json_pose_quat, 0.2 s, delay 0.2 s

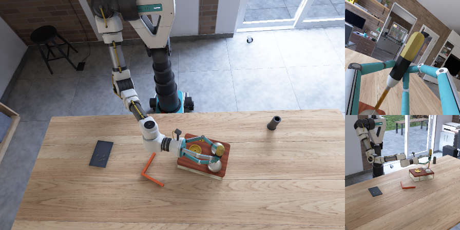R 645 276 1007, 27 96 9, 96 -26 -4, 19, tips 0 -23 198, 4 11 195, -4 12 195. Base. Camera 908 167 1808, -49 -9 -86, -2 100 -9
{"arm": {"position": [0.645, 0.276, 1.007], "rotation": [0.459, -0.547, -0.397, -0.577], "gripper": 0.019, "thumb": [0.000, -0.023, 0.198], "index": [0.004, 0.011, 0.195], "middle": [-0.004, 0.012, 0.195]}, "base": [0.000, 0.000, 0.000]}

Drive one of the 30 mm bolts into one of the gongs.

{"arm": {"position": [0.645, 0.276, 1.005], "gripper": 0.020, "thumb": [0.001, 0.009, 0.187], "index": [-0.017, -0.009, 0.182], "middle": [0.017, -0.010, 0.182]}}
